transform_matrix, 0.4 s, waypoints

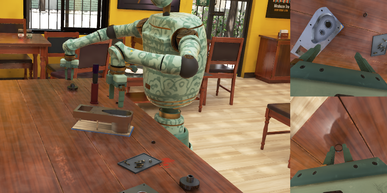R 451 -571 796, 0 0 -100, -90 43 0, 25. L 464 338 932, 0 0 -100, 1 100 0, 110. Base. Camera 1019 1793 1423, -41 -87 -29, -91 41 8
right matrix: -0.426 -0.905 0.001 0.451 -0.905 0.426 -0.004 -0.571 0.003 -0.002 -1.000 0.796; gripper: 0.025
left matrix: -1.000 0.007 -0.004 0.464 0.007 1.000 -0.002 0.338 0.004 -0.002 -1.000 0.932; gripper: 0.110
base: 0.000 0.000 0.000

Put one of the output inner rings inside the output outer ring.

right matrix: -0.426 -0.905 -0.001 0.388 -0.905 0.426 0.000 -0.476 0.001 0.001 -1.000 0.898; gripper: 0.016
left matrix: -1.000 0.007 -0.003 0.464 0.007 1.000 -0.002 0.338 0.003 -0.002 -1.000 0.932
